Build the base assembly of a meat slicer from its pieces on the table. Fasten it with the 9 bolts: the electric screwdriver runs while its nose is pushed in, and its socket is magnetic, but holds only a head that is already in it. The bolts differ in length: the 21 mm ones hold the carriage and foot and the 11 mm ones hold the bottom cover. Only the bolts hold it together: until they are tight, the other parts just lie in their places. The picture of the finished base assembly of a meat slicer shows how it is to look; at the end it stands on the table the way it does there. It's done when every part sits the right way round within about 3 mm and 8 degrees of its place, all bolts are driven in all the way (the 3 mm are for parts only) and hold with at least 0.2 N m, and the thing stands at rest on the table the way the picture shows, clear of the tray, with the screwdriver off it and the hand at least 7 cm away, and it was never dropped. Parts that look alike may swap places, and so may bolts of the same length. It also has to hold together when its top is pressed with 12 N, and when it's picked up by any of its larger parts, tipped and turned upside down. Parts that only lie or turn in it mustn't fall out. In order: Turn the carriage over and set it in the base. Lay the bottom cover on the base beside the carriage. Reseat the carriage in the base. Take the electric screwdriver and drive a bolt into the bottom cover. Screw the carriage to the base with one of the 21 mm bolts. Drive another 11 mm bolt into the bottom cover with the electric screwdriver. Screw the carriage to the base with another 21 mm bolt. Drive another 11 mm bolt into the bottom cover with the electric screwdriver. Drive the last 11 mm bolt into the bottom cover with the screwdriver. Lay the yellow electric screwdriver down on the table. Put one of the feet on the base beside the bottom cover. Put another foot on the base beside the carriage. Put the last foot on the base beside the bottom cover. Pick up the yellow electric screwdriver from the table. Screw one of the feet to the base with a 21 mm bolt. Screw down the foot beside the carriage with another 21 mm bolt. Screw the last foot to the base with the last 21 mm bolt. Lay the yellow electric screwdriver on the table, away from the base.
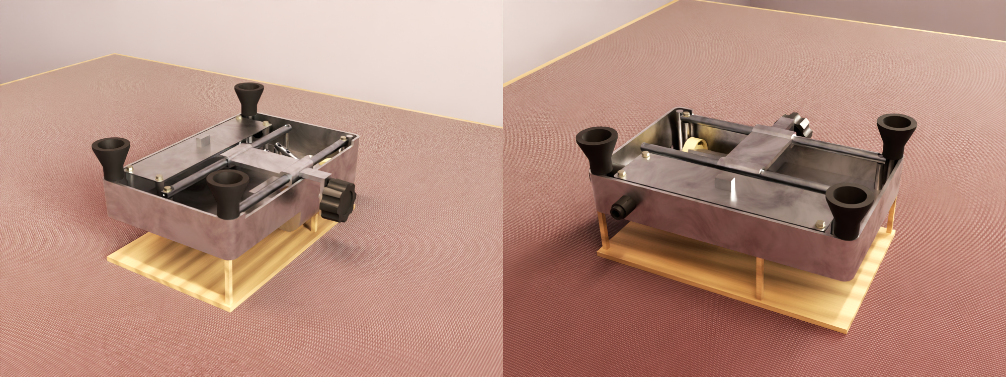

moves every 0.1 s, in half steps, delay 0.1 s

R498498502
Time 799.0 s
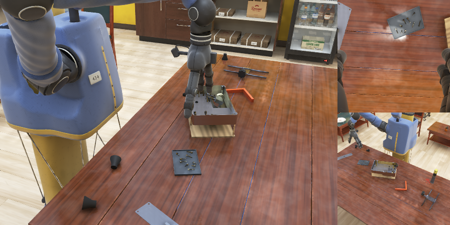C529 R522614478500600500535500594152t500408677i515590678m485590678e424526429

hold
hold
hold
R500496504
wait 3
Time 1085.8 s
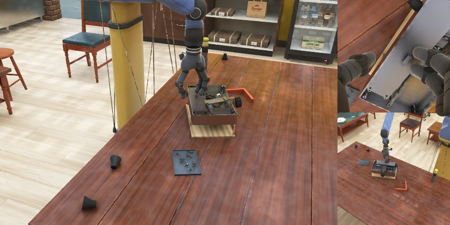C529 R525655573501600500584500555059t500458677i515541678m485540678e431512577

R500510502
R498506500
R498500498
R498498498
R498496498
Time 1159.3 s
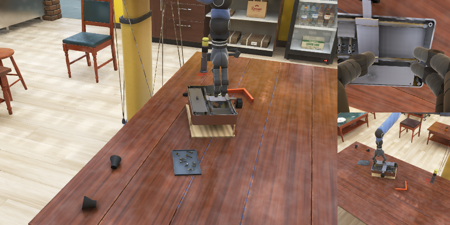C529 R551643559505600499504499400062t500457677i515541678m485542678e457515608

B499467500
B499466499
B499464499
B498463500
B498462500
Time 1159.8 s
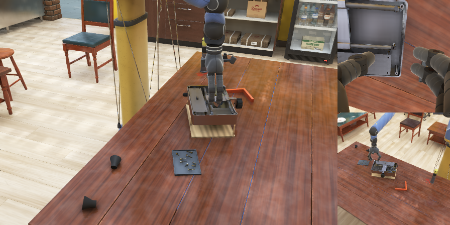C529 R544643541505600499504499400062t500457677i515541678m485542678e450515591

B499460500
B499459500
B499459500
B499459500
B498459500
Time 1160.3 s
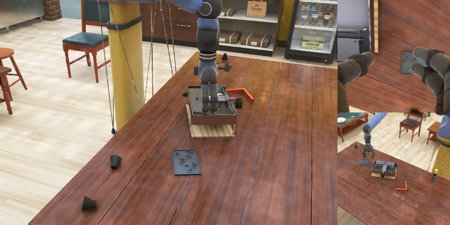C529 R536643521505600499504499400062t500457677i515541678m485542678e442515571

R498494504 B498459500
B499459500
B499459500
B499460499
B499461499
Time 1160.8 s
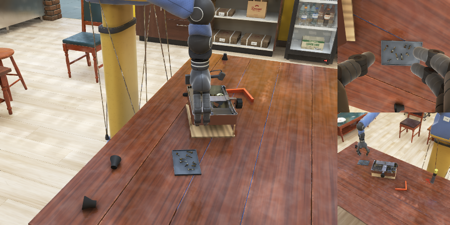C529 R527643501505600499504499400062t500457677i515541678m485542678e433515550

B499463500
B499464500
B498466500
B498467500
B499469500
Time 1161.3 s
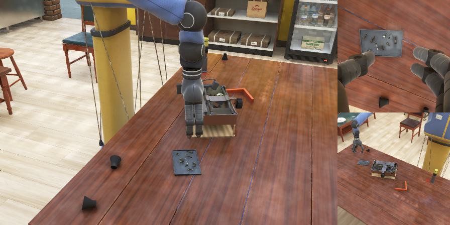C529 R520643483505600499504499400062t500457677i515541678m485542678e425515532

B500471500
B499473500
B499476500
B499479500
B499481500
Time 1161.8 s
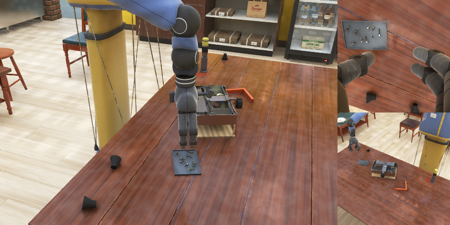C529 R514643469505600499504499400062t500457677i515541678m485542678e420515518

B500484500
B500487500
B500489500
B500492500
B500495500
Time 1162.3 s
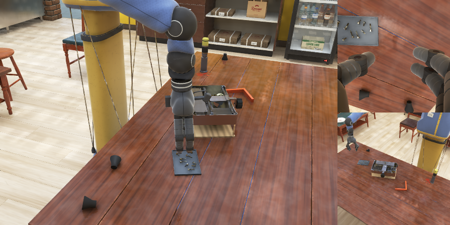C529 R511643462505600499504499400062t500457677i515541678m485542678e417515510

hold
hold
hold
hold
hold
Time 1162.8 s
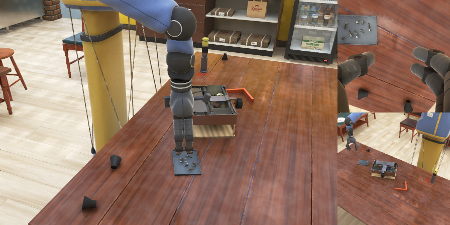C529 R511643461505600499504499400062t500457677i515541678m485542678e416515509

hold
hold
hold
hold
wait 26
R500494516502498498500
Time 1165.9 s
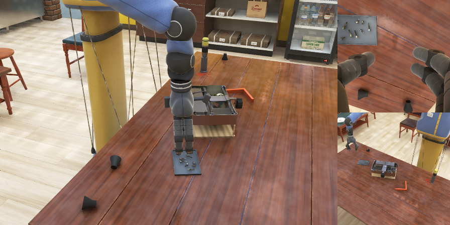C529 R511643461505600499504499400062t500457677i515541678m485542678e416515509

R502494538504496496500
R503492560508494494500
R503492580512490492500
R507492594514488490500
R513488606516488490500
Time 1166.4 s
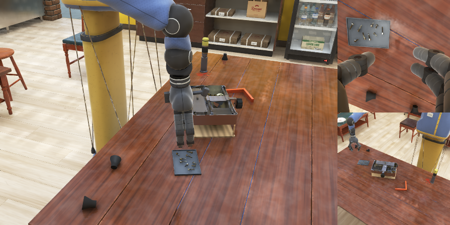C529 R512642473509600505509504400062t500457677i515541678m485542678e411513510

R515488608516488490500t500501500
R515490606516488488500
R513492602518488488500
R511492602518488488500
R513496602516488488500
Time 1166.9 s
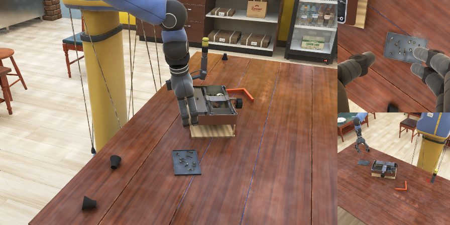C529 R516640501517597519521515403061t500457677i515541678m485542678e404512511

R513500600516488486500
R513500600516488486500
R511498600516488486500
R511498602516490486500i500499500m500499500
R511498602514490486500
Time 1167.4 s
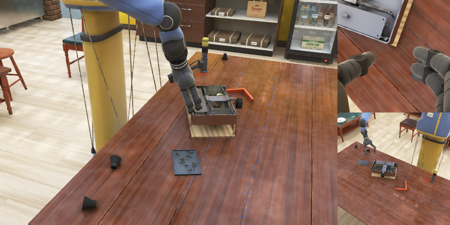C529 R520640528525591534534525409061t500458677i515541678m485542678e401512511

R511496604514488484500
R511496604514488484500
R511496604514490484500e504502500
R513500606514490484500
R515502604514490482500
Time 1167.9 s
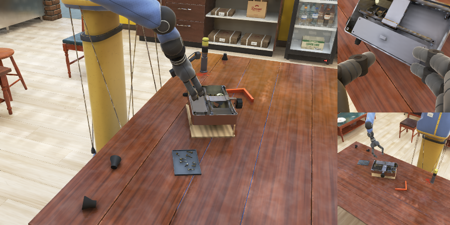C529 R523640555532582547546530416060t500458677i515541678m485541678e400512512

R513508604514492484500
R513506602514492484500
R511504604514490482500e520520496
R509502606512492482500
R513496618514492480500
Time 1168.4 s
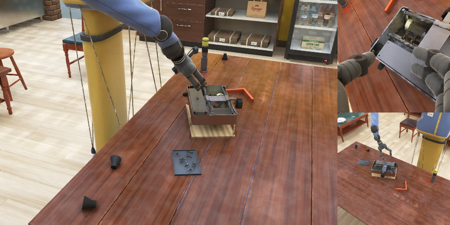C529 R527642581538572558557531424060t500458677i515541678m485541678e404518511

R513498614514492480500
R511508604512492482500
R513510604512492482500
R513512606512494482500
R511512606512494482500
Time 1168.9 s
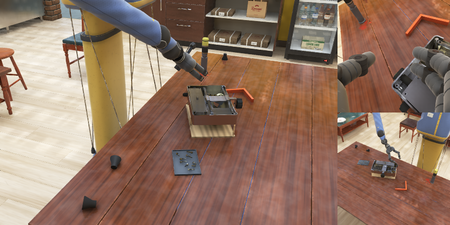C529 R531642611544558569568529432060t500458677i515541678m485541678e413527511

R511512606512494480500e544558510
R511512604512494480500
R513510604510494480500
R513510604510496480500
R513510604510496480500e544572524
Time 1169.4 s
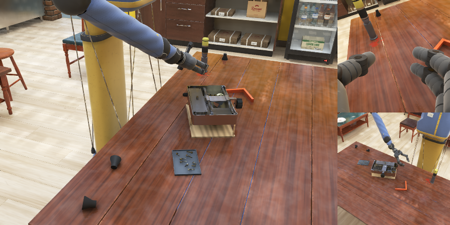C529 R535645638548542577576523440060t500458677i515541678m485541678e426544514

R513510602510496482500
R515510602510496482500
R513514604510498482500e542582540
R511516602510498480500
R509518602510498480500
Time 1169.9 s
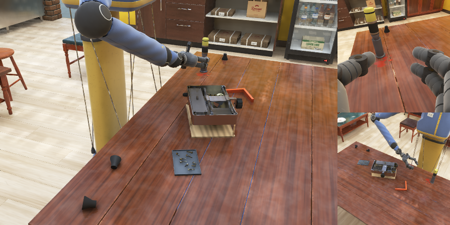C529 R539648666551526582582515444060t500458677i515541678m485541678e439565523

R511518604510498480500e540586556
R513516602510500482500
R511514596510500484500e537576560
R509512586508500484500
R509510572506500486500
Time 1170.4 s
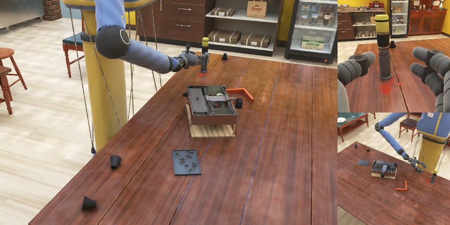C529 R543652693552509585585505447060t500458677i515541678m485541678e450588538

R506508558506500490500
R502506546504500492500
R500504532502500494500e512518520
hold
hold
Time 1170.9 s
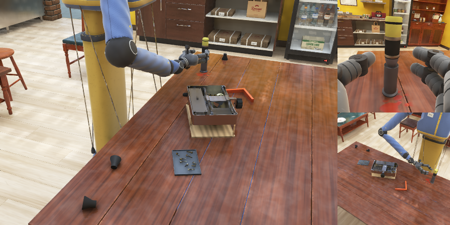C529 R545654707553500585585499447060t500458677i515541678m485541678e455599549

R498500502
hold
hold
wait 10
R500498504t500503500i500498500m500497500
R506500518t500503499m500497499
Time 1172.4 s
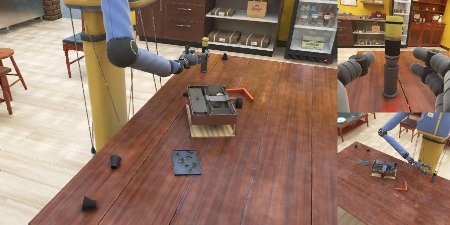C529 R545654707553500585585499447060t500458677i515540678m485541678e455599549

R516504536t500508499i500495500m500494499
R520506544t500511498i500491499m500491499
R520504542500500498500t500510498m500492499
R516500538t500496501i500501501m500502501e524514522
R516500534i500505501m500505501
